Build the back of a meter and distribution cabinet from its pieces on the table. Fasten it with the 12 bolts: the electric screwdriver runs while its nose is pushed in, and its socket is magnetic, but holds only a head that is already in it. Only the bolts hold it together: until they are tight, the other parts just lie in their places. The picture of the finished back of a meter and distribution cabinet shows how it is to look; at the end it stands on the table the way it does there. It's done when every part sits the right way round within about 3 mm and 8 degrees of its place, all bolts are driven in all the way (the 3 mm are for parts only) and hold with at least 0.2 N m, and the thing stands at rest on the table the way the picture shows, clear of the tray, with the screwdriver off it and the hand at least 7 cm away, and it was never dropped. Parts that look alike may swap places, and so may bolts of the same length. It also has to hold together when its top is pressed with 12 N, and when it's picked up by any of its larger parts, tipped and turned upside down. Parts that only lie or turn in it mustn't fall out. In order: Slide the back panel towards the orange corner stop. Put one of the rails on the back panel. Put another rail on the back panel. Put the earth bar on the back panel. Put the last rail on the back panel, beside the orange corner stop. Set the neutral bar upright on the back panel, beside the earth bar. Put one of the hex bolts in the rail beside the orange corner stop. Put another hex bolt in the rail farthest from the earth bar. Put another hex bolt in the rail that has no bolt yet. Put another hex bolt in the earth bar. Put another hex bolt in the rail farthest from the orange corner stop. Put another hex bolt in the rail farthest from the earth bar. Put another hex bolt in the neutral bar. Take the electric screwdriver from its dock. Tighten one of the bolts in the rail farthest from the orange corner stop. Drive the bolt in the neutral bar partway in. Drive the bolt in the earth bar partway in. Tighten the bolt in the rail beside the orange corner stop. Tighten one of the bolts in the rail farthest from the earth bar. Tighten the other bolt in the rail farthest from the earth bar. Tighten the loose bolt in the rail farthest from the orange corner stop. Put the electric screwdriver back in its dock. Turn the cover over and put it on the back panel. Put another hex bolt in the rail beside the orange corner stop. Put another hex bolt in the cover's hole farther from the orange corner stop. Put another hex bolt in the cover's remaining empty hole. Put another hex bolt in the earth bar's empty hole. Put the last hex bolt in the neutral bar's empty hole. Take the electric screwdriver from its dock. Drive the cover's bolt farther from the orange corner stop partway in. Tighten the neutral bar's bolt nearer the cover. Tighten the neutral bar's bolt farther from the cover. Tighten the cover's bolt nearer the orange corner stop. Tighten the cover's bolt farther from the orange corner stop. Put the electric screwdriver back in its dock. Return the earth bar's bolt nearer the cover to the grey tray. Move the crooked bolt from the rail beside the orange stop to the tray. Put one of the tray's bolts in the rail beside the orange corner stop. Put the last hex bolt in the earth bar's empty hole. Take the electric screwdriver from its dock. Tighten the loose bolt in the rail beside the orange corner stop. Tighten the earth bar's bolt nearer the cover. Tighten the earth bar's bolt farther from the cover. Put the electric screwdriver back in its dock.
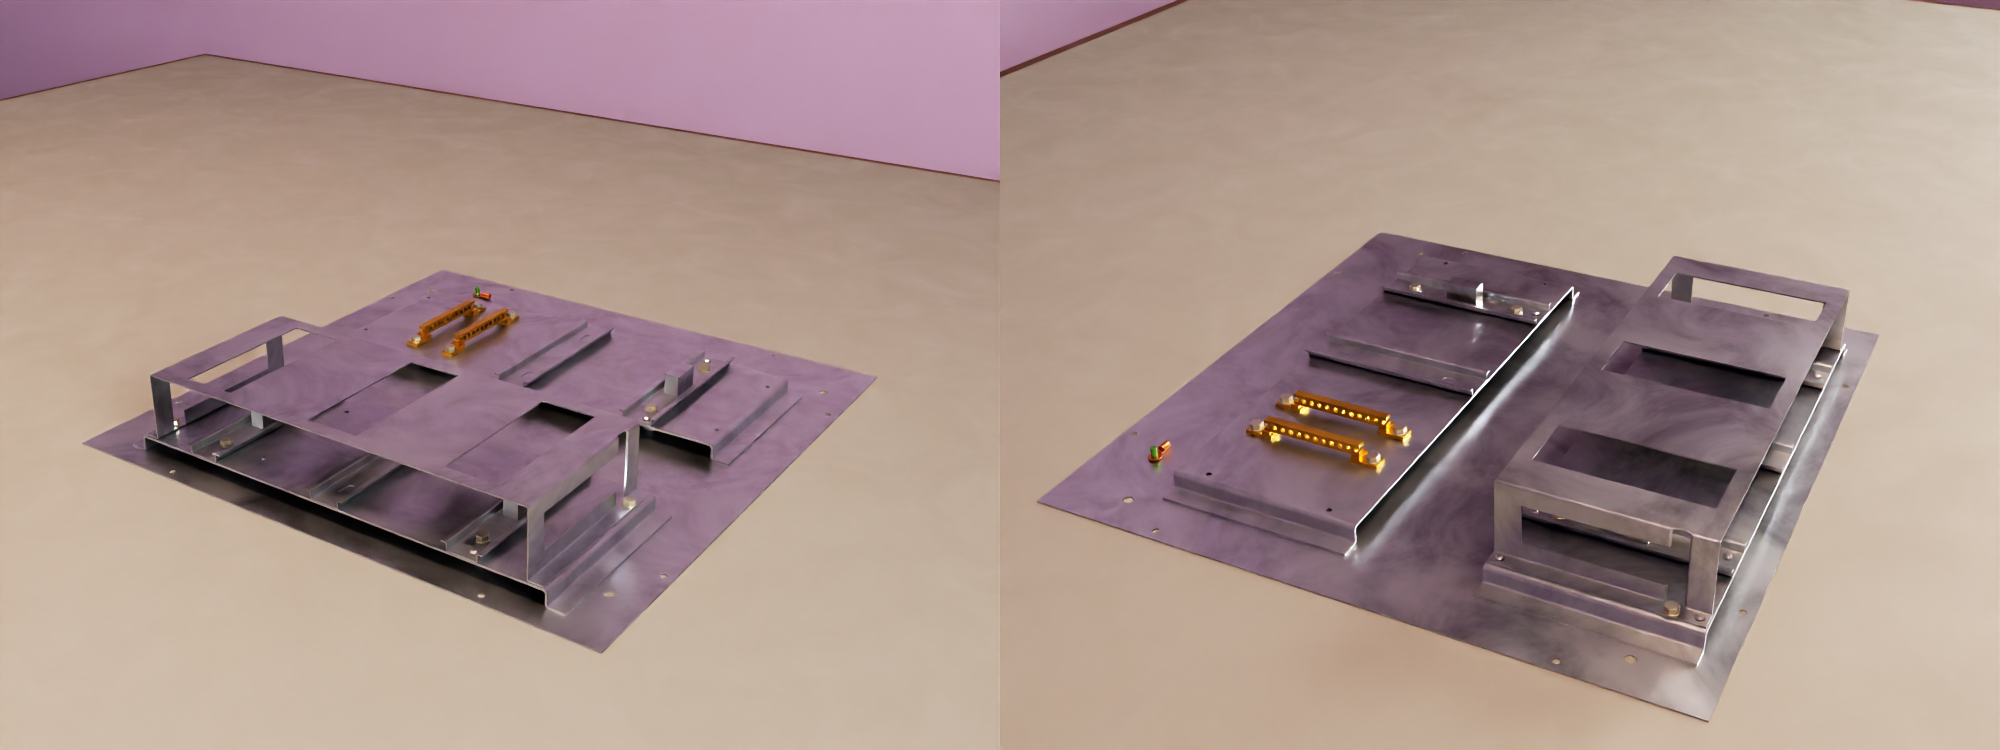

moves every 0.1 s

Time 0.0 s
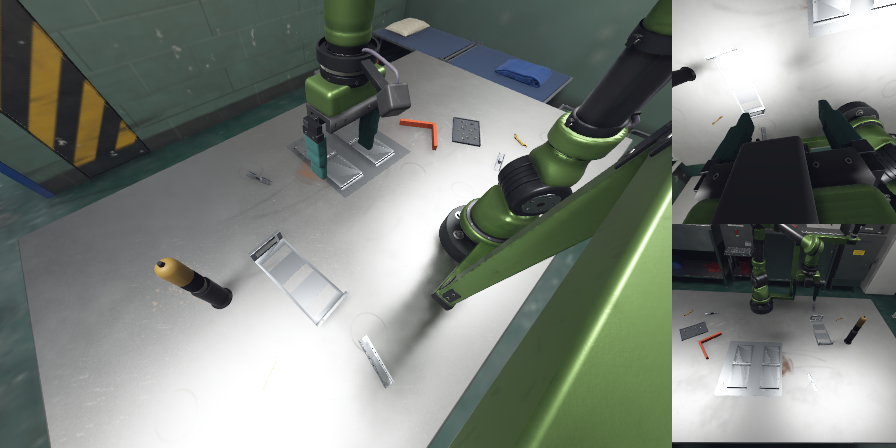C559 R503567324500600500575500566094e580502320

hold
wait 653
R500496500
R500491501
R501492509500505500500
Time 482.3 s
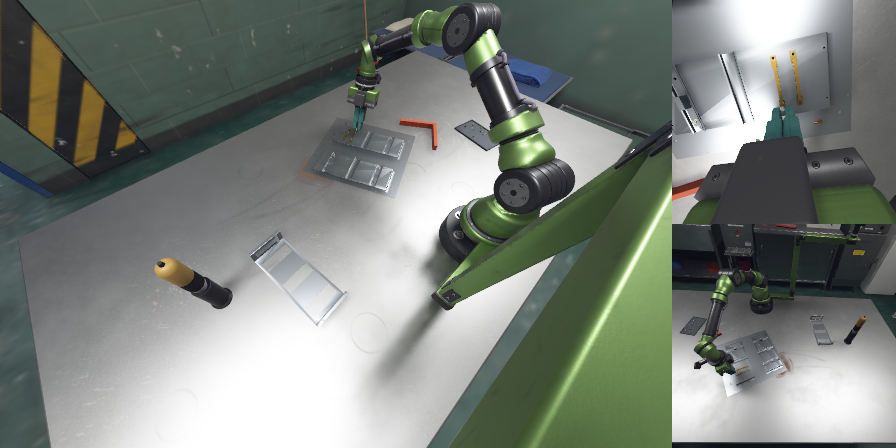C559 R519629433489598482407497538006e562542382

R500501499499500499500
R499502499
hold
R500501500
hold
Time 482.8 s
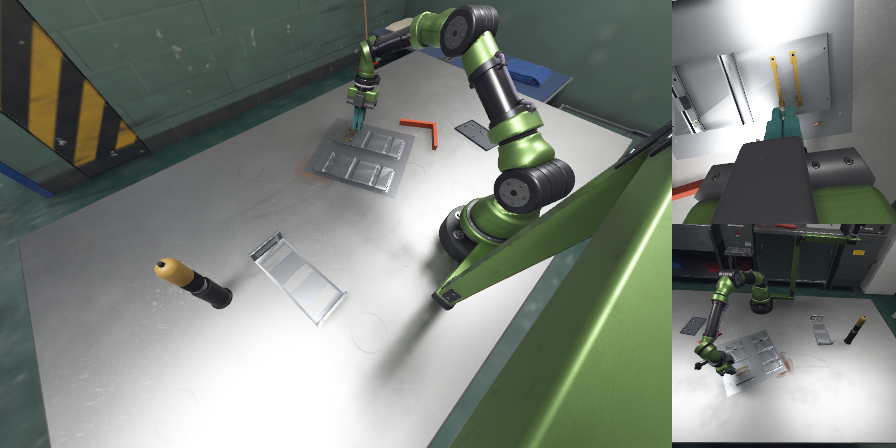C559 R519629433490598482407498538006e562543382

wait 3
R500501500
hold
R500501500
hold
hold
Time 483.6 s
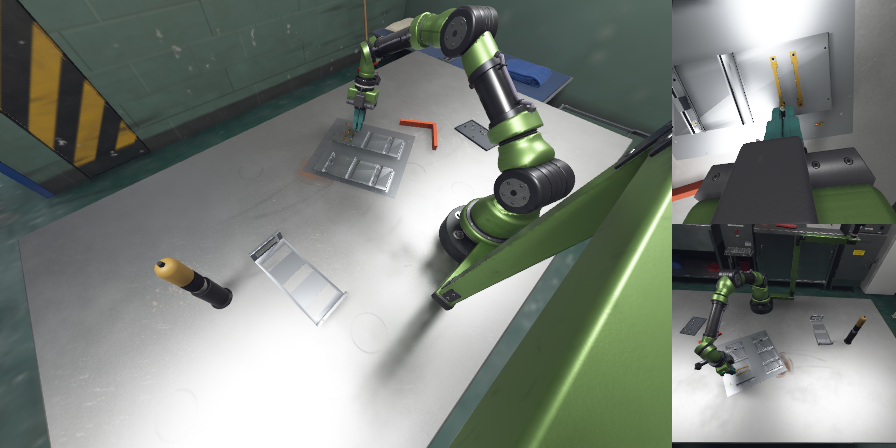C559 R519630433490598481407498538006e562543382

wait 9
R500501501
hold
R499502501
hold
R499501500
hold
R500501499
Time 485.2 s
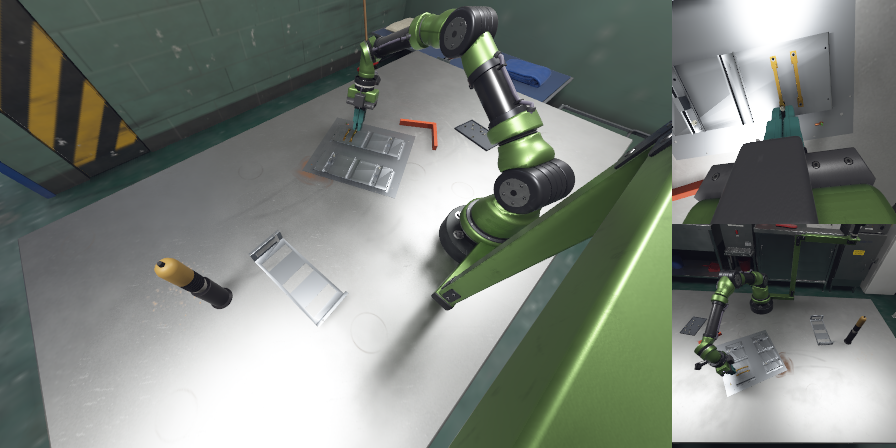C559 R519630433490598481407498538006e562543382

hold
R501501500
hold
hold
R500501500
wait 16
R500500500
hold
hold
hold
hold
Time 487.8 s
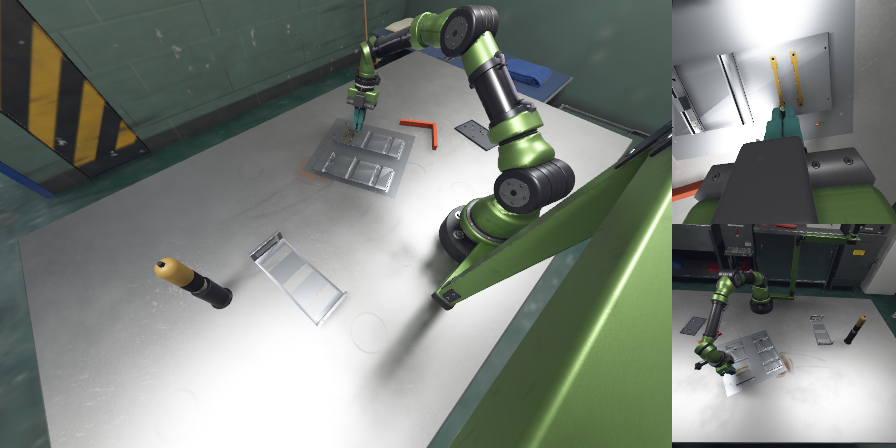C559 R519630433490598482407498538006e562543382

hold
R500500500500500500510
hold
hold
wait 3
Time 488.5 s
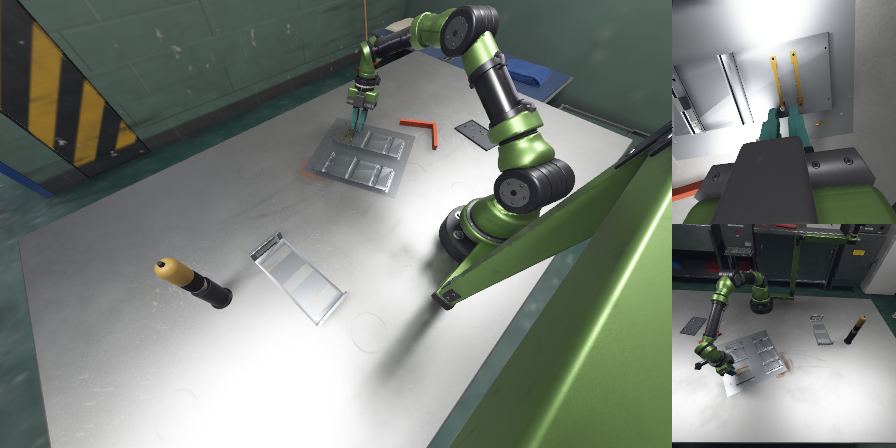C559 R519630433490598481407498538016e562543382

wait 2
R499499500
R499497500
R500495500500500500510
R500495500
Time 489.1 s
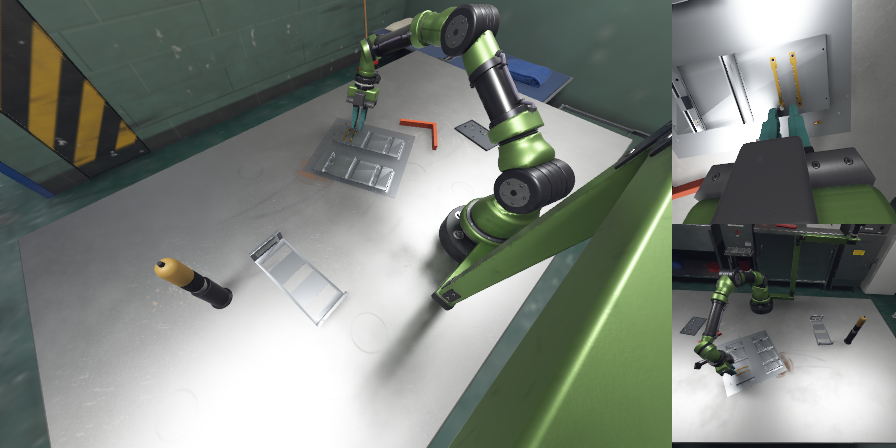C559 R519628433490598482407498538016e562542382

R500496500
R500497500
hold
hold
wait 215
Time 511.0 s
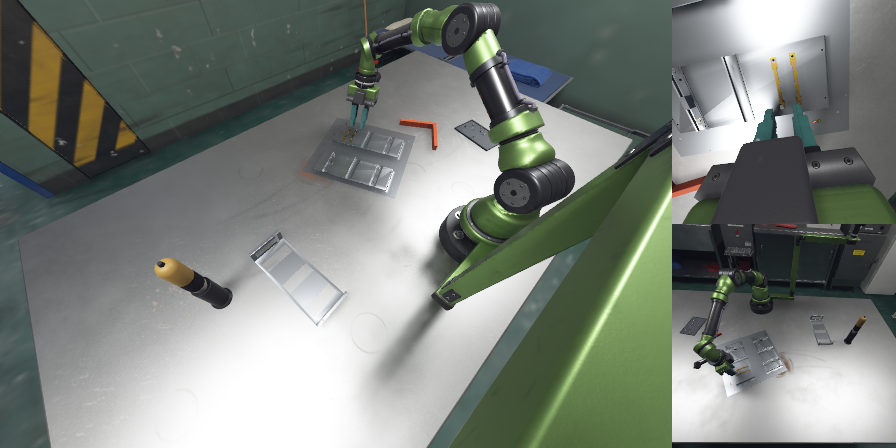C559 R519627433490598481407498538026e562542382

R501498500501501500500
R502494500501503500500
R506492501502509499500e499489493
R510492502503517497500
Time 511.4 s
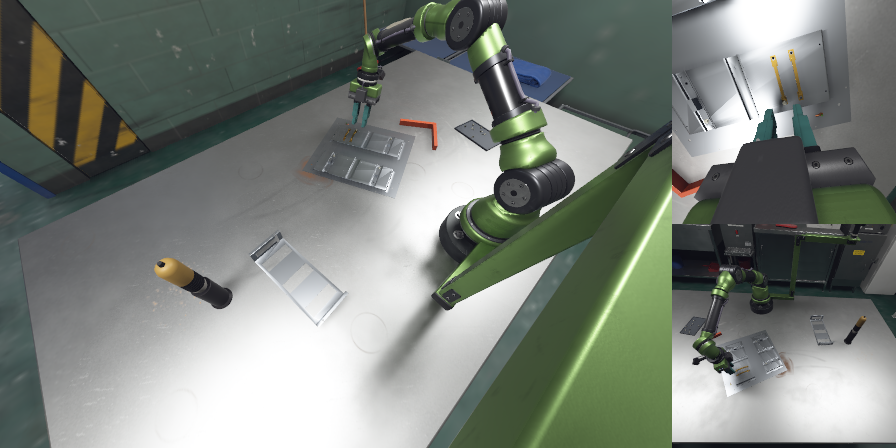C559 R521625433490598485412498547026e562539380

R514492502504525496500
R518491502505530495500
R520492501505533494500
R521494501505534493500
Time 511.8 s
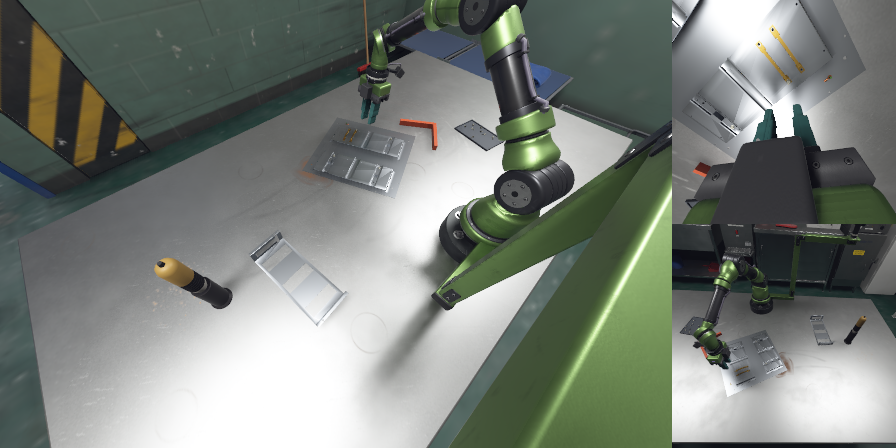C559 R529621434493600497443499582026e563530373

R520495501504535492500
R520495501503535492500
R521495501502534492500
R522496501501534491500
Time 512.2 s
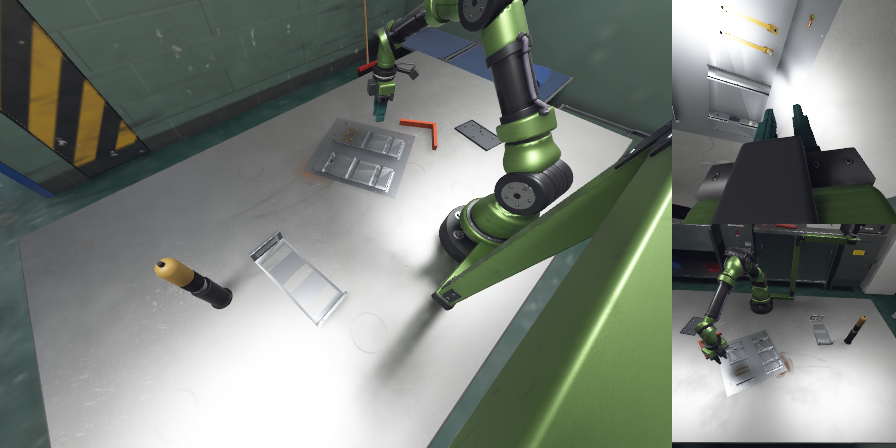C559 R538619434505600502492499600026e559526368

R521497501500535491500
R521498502498535492500
R521498502497534492500
R520497502496534492500
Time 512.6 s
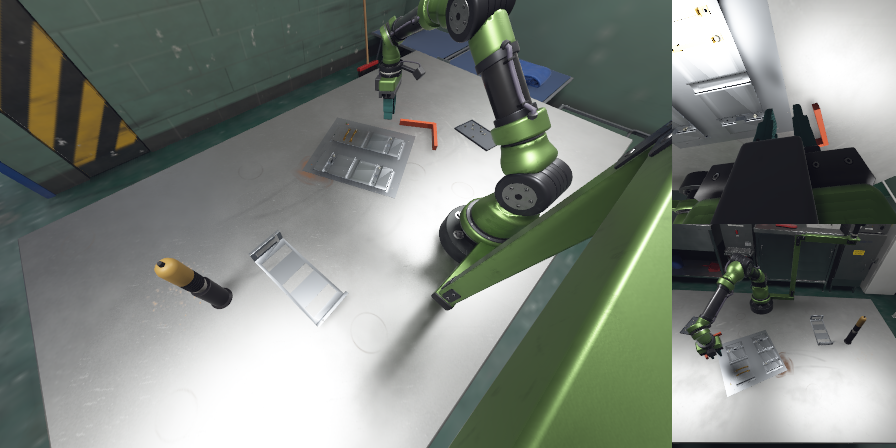C559 R547618435517598492544499590026e556530369

R519497501496534493500
R520498501495534494500
R520499501494534494500
R520499501493535495500
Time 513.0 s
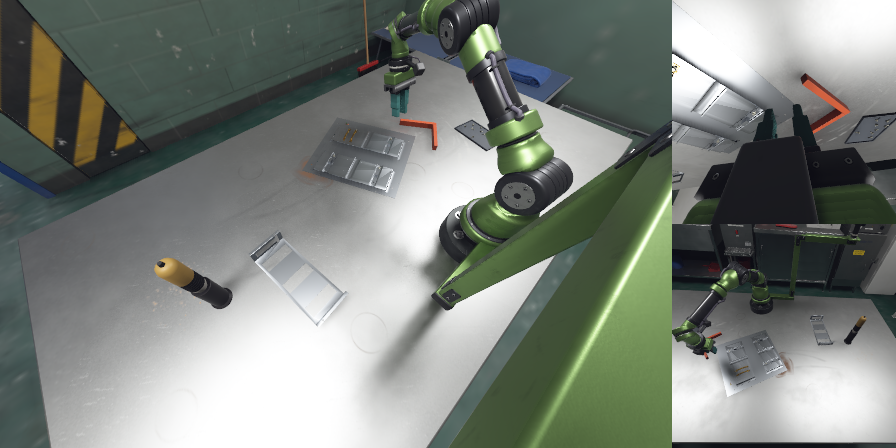C559 R556617435517595475584499555026e556537376

R520498501492534496500
R521498501492534498500
R520498501492534499500e517517517
R520498501492534499500
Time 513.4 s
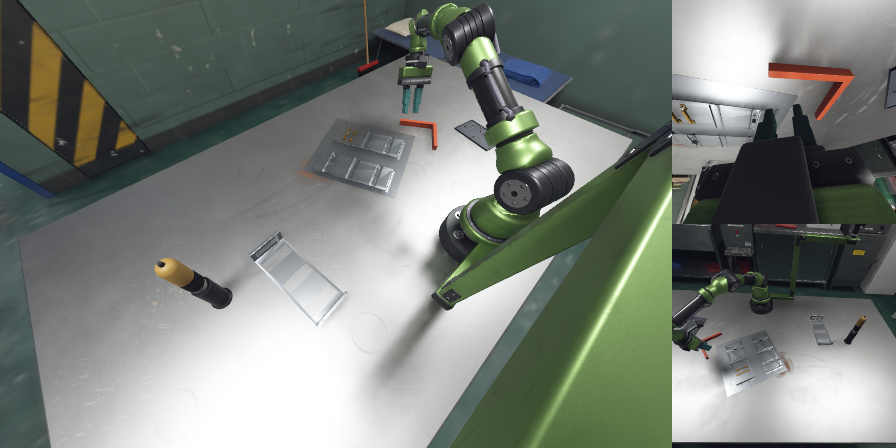C559 R565616436502590457600500504026e563545384

R520499501492534501500
R521499501492534502500
R521499501492534503500
R520500502492534504500
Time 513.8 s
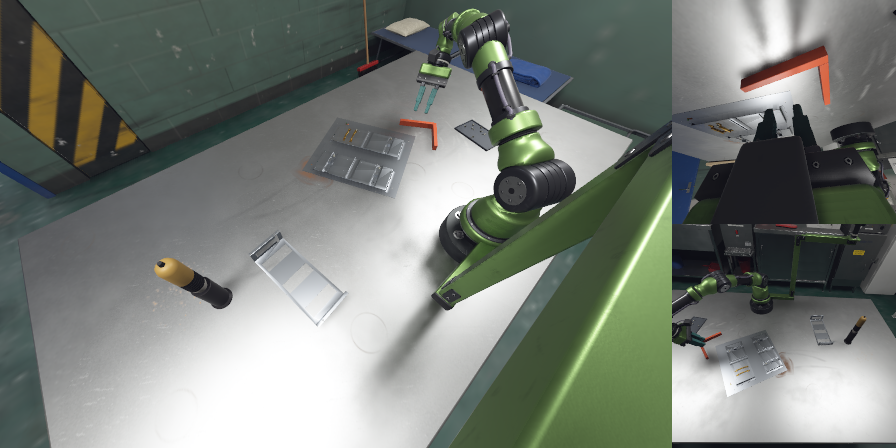C559 R574616436474584453588500453026e573548389

R520501502493535505500
R520502501494535505500
R520502501495534506500e512496500
R520502502496534507500
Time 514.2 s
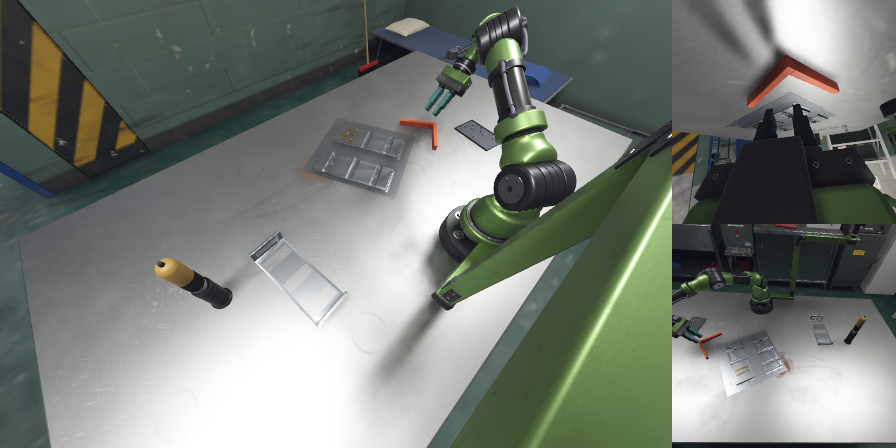C559 R583616437445577467552500414026e582547390

R519501502497534508500
R519501502498534508500
R519501502498534508500e501495498
R520502502499534508500
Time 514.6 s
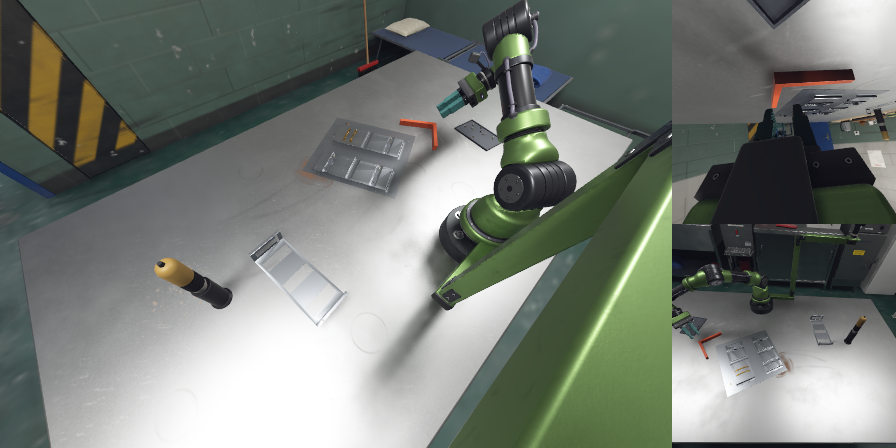C559 R592617438426568500501500400026e584545389

R520503502501534508500
R519502502502534508500
R519502502503534507500e489499499
R520503502504534507500
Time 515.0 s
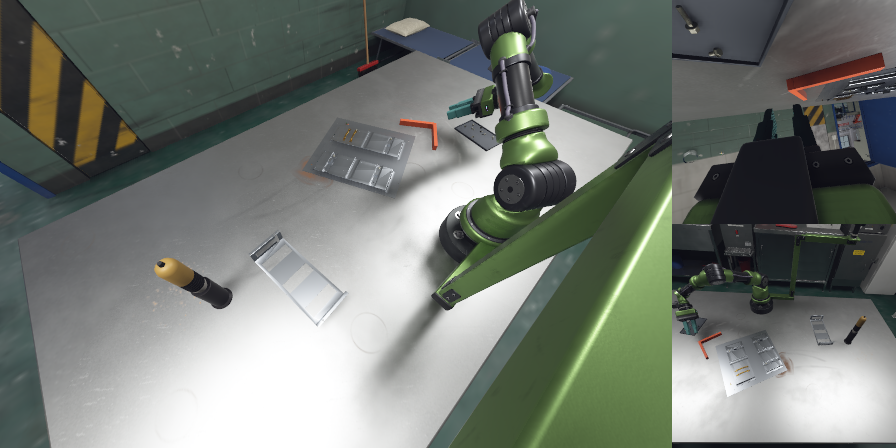C559 R601618439430558541450501414026e582543388

R520504502505534507500
R520504501506534506500
R521505502506535505500e476511500
R521506503507535504500
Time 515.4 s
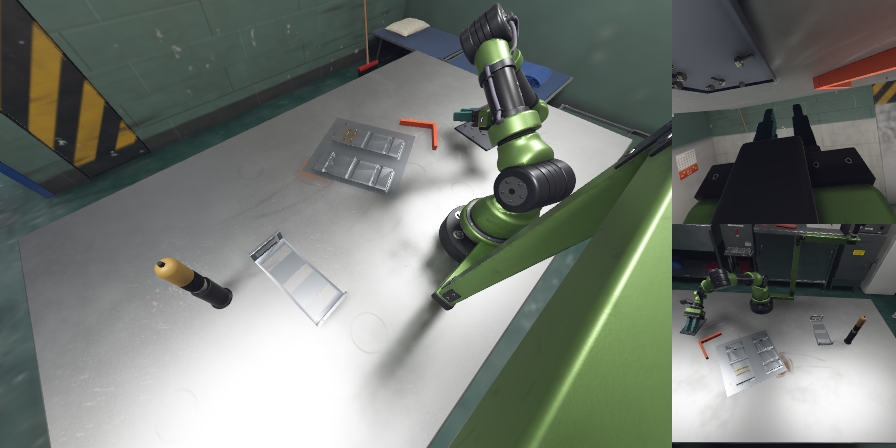C559 R610620439457547577413500451026e574546388

R521506503508534503500
R521507502508534502500
R519507501508531501500
R516508501507527501500e478507494
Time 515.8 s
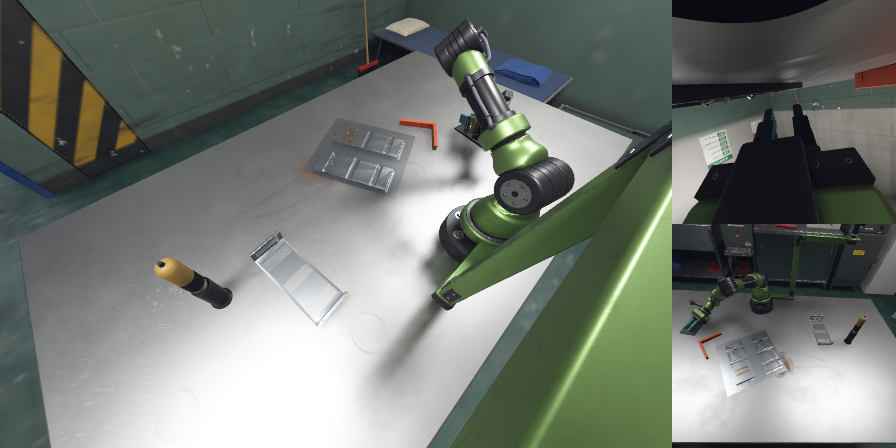C559 R619623440499536593400501498026e562551387

R511509500504520501500
R506510500502511501500
R502508500501504500500
hold
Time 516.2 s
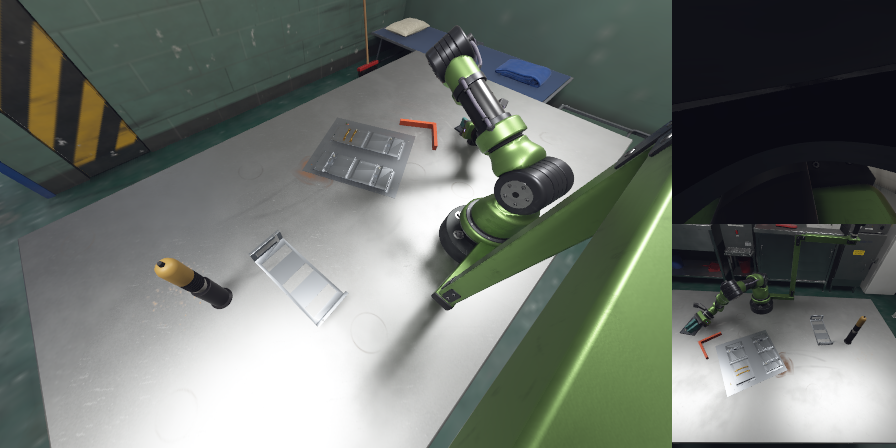C559 R621627439512533594401500513026e559553386

R500500501
hold
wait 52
R500500500500500500492
R500501499
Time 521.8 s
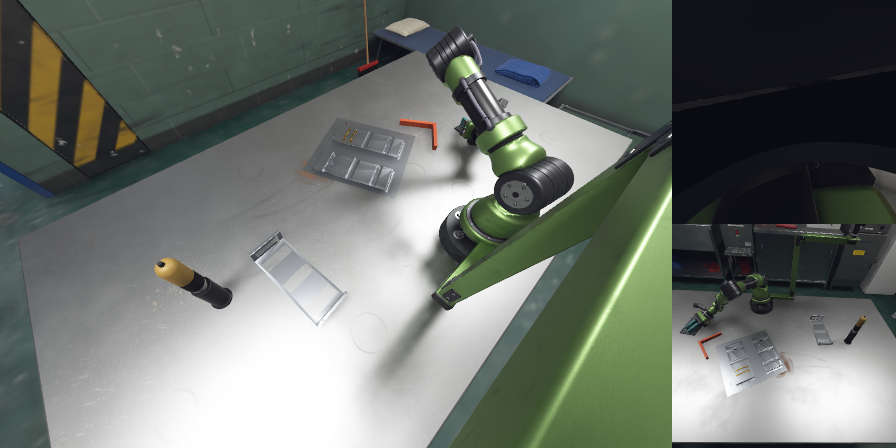C559 R621627440512533594401500513026e559553386

R499502499
R499503499501500500500
R500504500501500500492
R500505500
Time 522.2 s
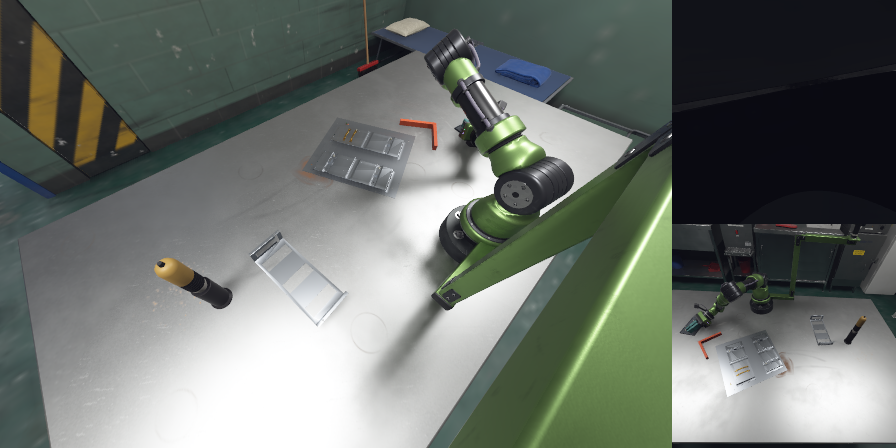C559 R621628439512532594401500513010e559555387

R499505500
hold
hold
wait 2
R500503499
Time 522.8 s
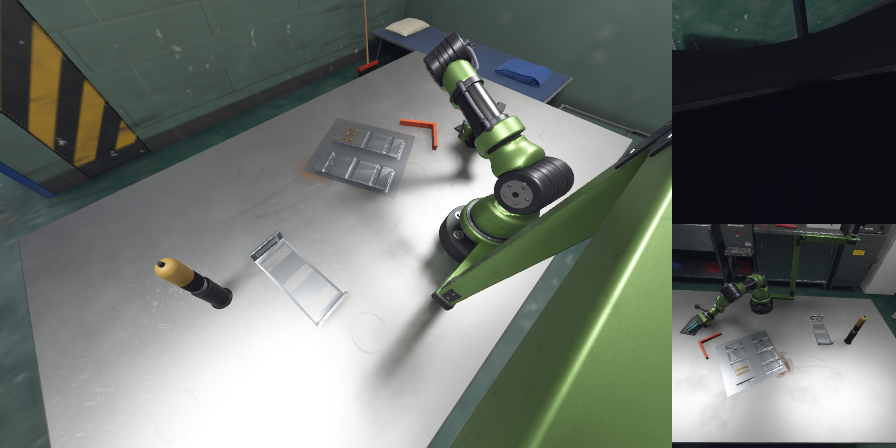C559 R621629439512532594401500513010e559556387

hold
hold
hold
R499501500
R499500500
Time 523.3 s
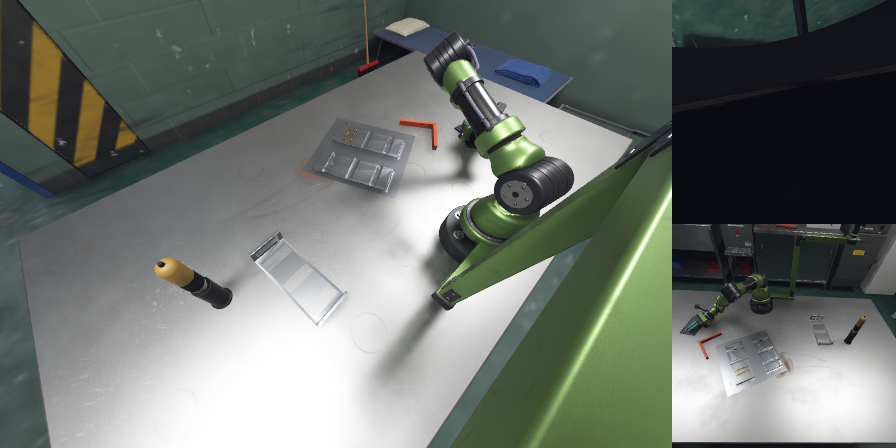C559 R621629439512532594401500513010e559556387

hold
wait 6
R500500500500500500497
hold
hold
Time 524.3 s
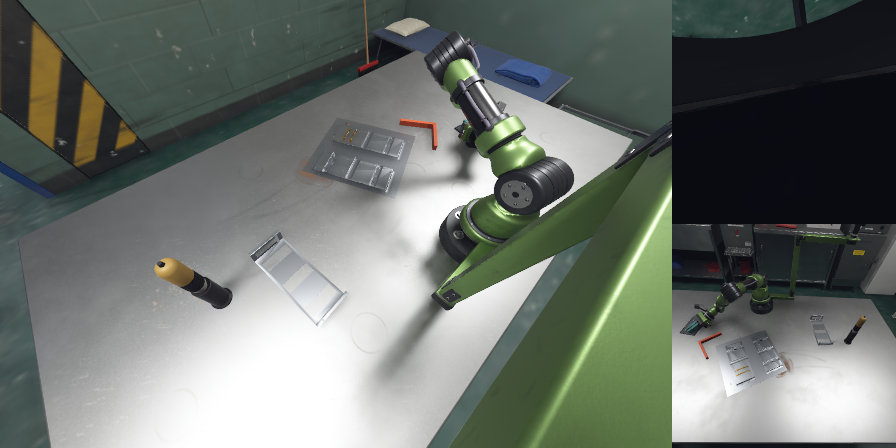C559 R621629439512532594401500513006e559556387

hold
hold
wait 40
R500498500500500500497
R499494499499499500500
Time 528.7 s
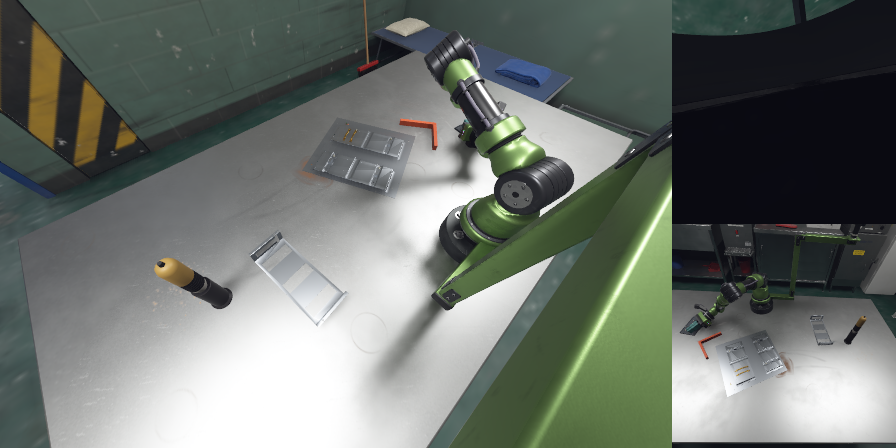C559 R621628439512532594401500513006e559555387

R495490498497497500500
R487489495493492500500
R478489491488486499500e495475486
R469489488484481498500
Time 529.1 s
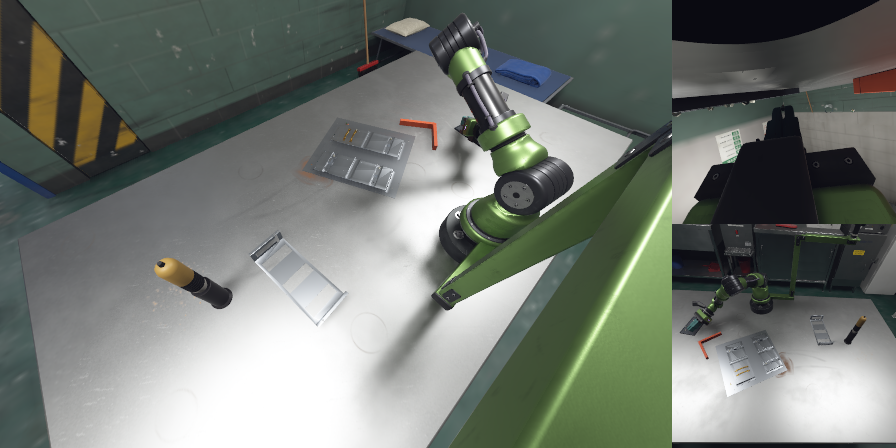C559 R615624437501542591400501500005e557547382

R463490485481477498500
R460491482479475497500
R458492480479473494500
R456492481481472492500e490475470
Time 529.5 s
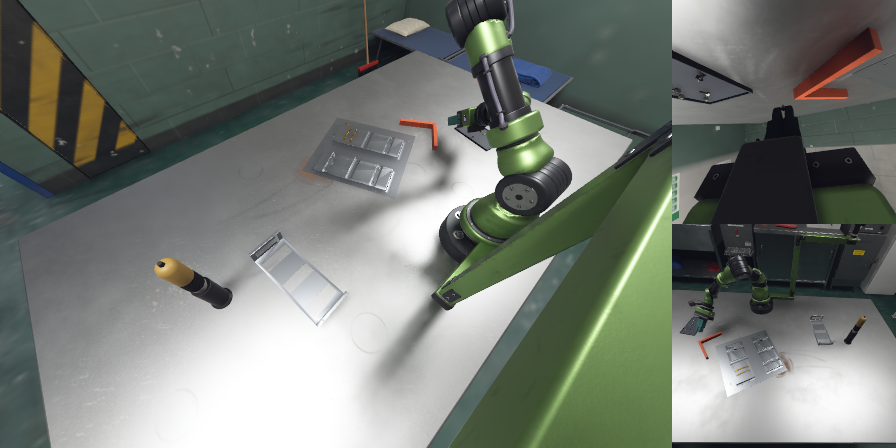C559 R598620429474568569407502463005e556531370

R455493481482472491500
R455494481484472490500
R455495480486471488500
R454496478488470487500e481495472
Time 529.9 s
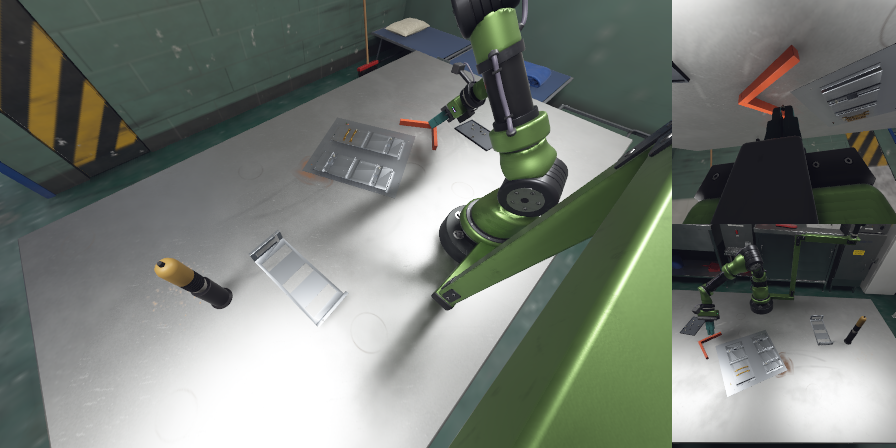C559 R578617420464586536431502427005e550524357

R454497478490470487500
R453498478492470488500
R453499478494471488500
R454499479495471488500
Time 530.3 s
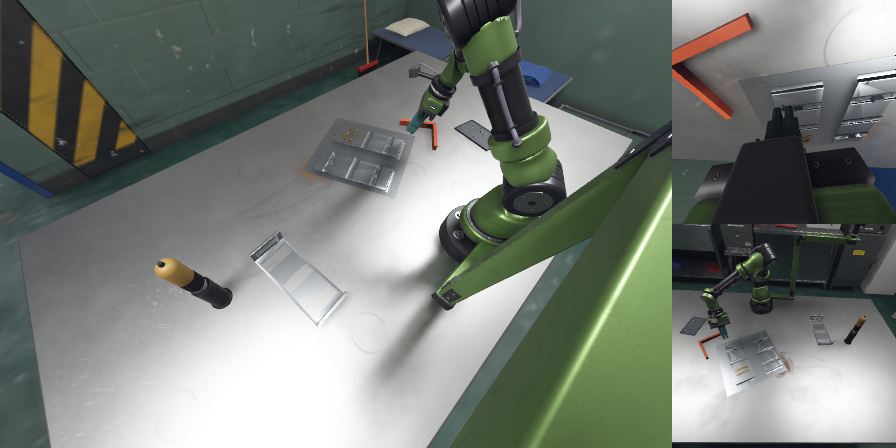C559 R557616410473596510471501404005e542523344

R455499479497471489500
R455501478499471490500e485505473
R455503478500471491500
R455504479501470492500
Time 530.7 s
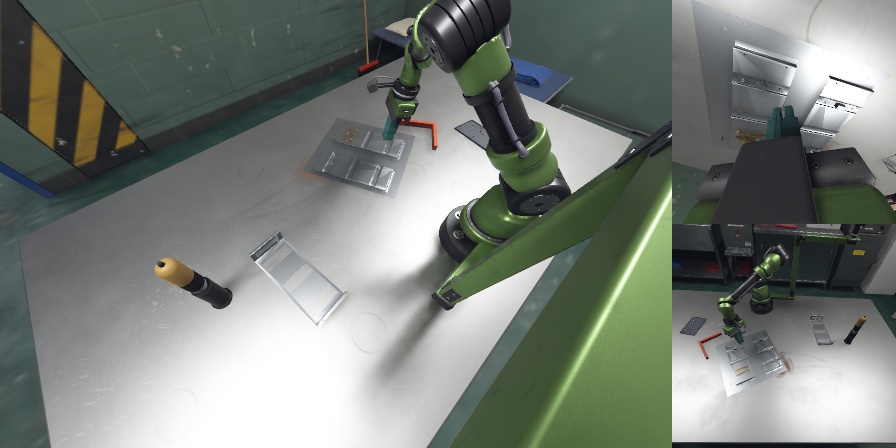C559 R537616401488599498516500401005e535525332

R455505479502471493500
R455505479502471495500
R454506480502471496500
R454507482502471497500e490510485
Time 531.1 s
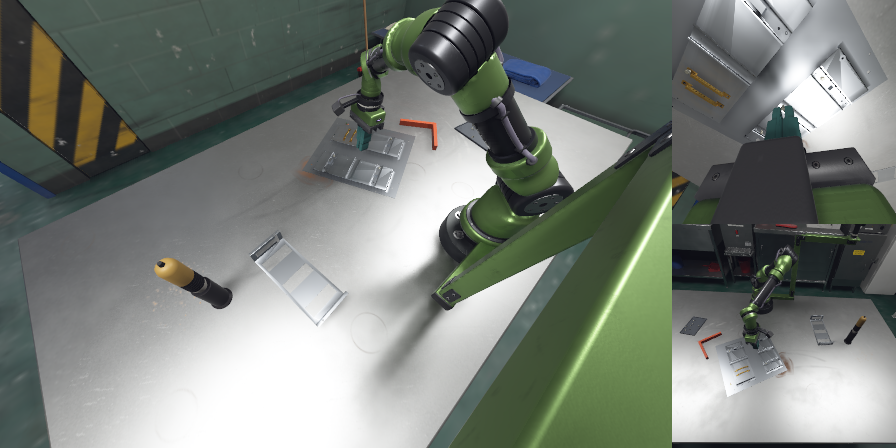C559 R517618392498600498558500418005e532527324

R454507482502471498500
R457508482502473499500
R461508483501476499500
R468508485501480499500
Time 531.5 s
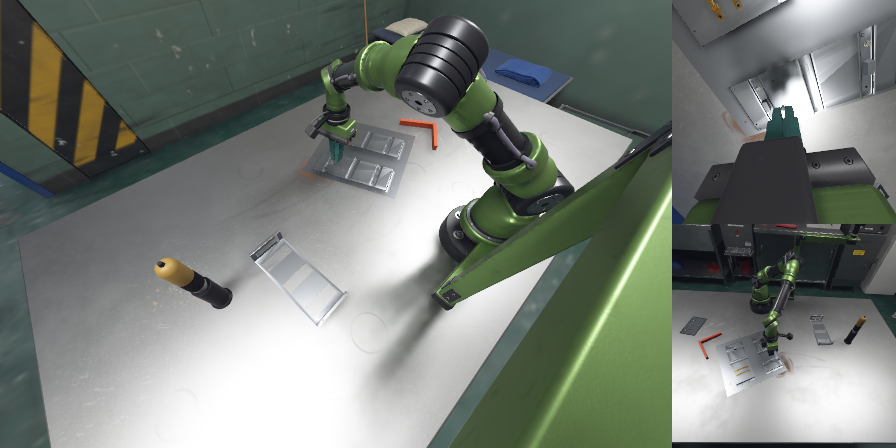C559 R498622384501600501586499449005e528532319

R477508489501485500500
R487509494500492501500
R495509497500497500500
R499506499
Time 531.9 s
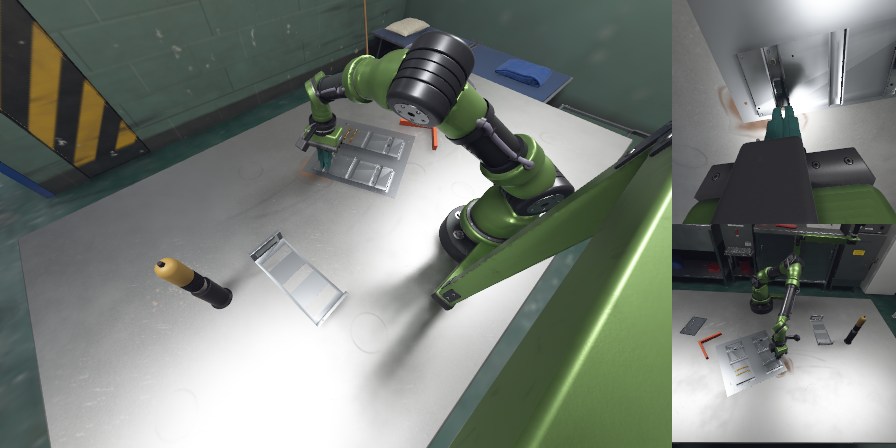C559 R491626380502600502593499462005e526534319

hold
hold
hold
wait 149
R500502500
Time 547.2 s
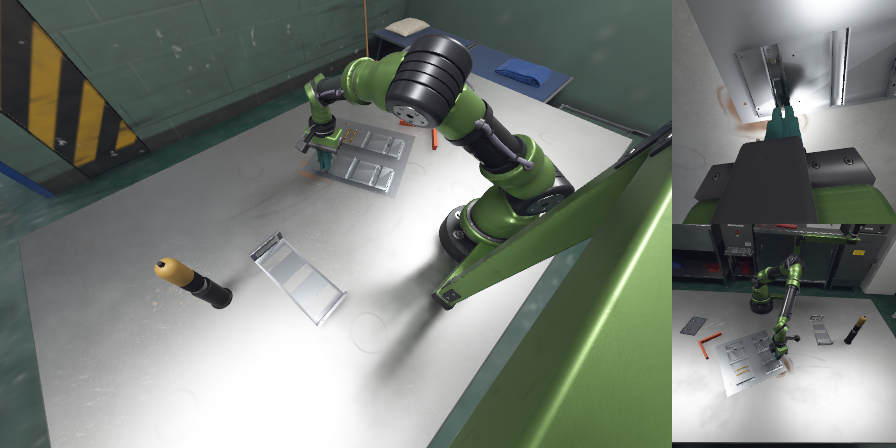C559 R491626380502600502593499462005e526535319

R500504500
R500504500
R500503500
hold
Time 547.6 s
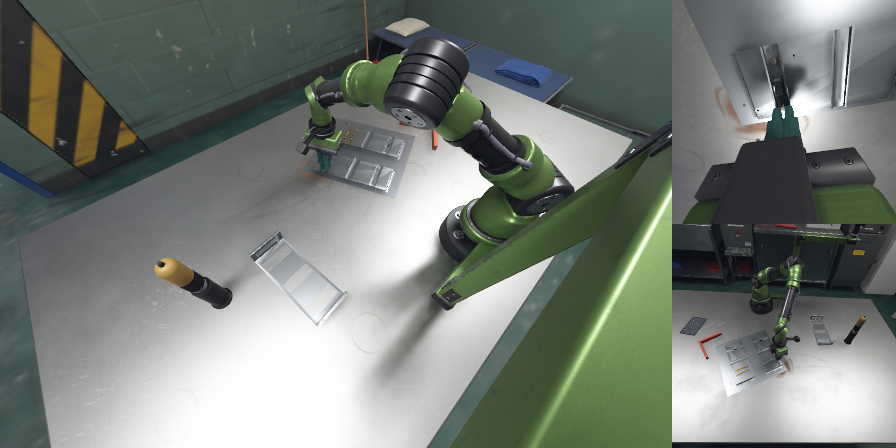C559 R491628380502600502593499462005e525535319

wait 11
R500501499
hold
hold
hold
hold
hold
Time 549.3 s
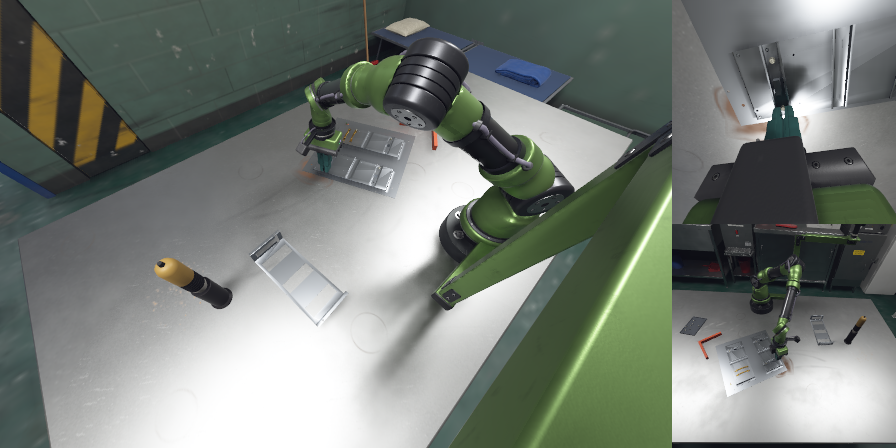C559 R491628380502600502593499462005e525535319

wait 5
R500501500
R500502500
R500503500
hold
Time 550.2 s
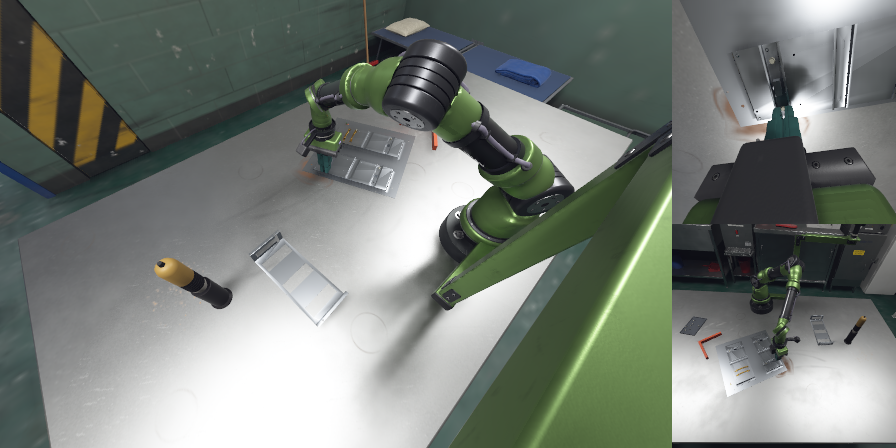C559 R491629380502600502593499462005e525536319

R499502500
hold
hold
R500502501500499501500
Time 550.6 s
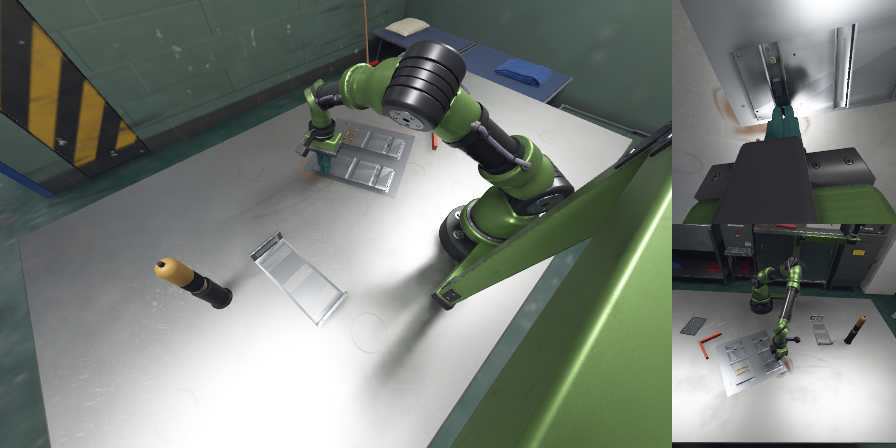C559 R491629380502600502593499462005e525536319

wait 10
R501502501
hold
R500502502
R500501501
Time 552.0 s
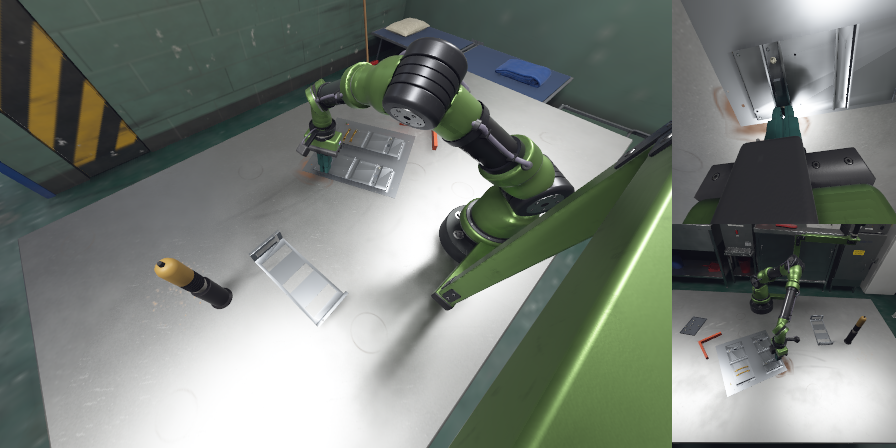C559 R491629380501600502593500463005e525536319

hold
hold
R499502500
R500502500
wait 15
R501501501
hold
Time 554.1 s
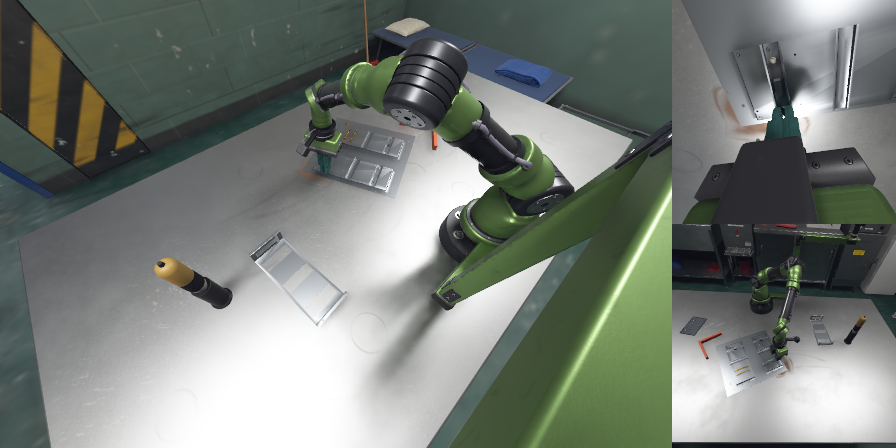C559 R491629380501600502593500463005e525536319

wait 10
R500501500
hold
hold
hold
hold
hold
hold
hold
hold
hold
R500501500500500500514
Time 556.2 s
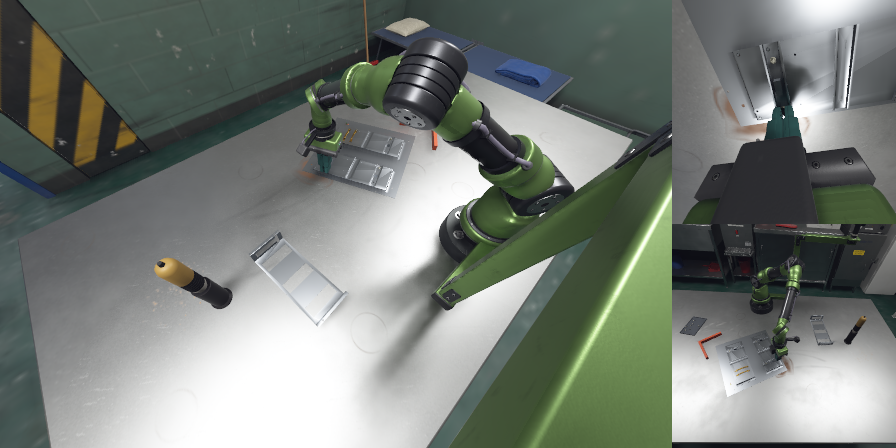C559 R491629380501600502593500463005e525536319

R500501500500500500511
hold
hold
R500500500
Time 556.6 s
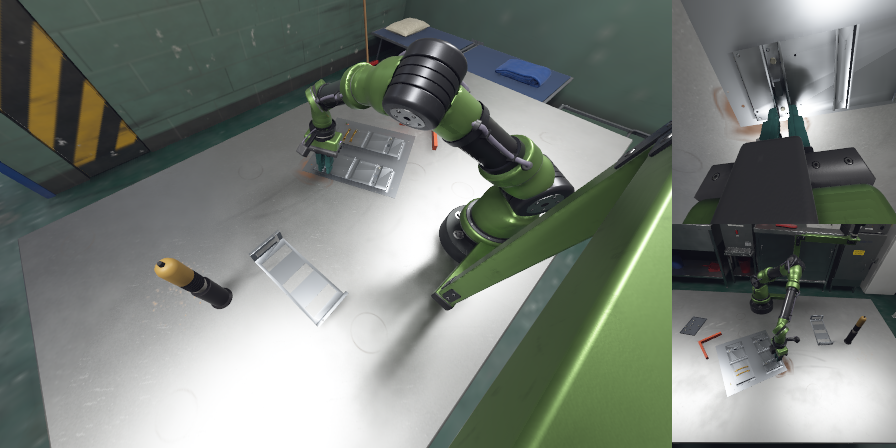C559 R491629380501600502593500463016e525536319

R500499500
R500497500
R500495500
R499495500500500500510
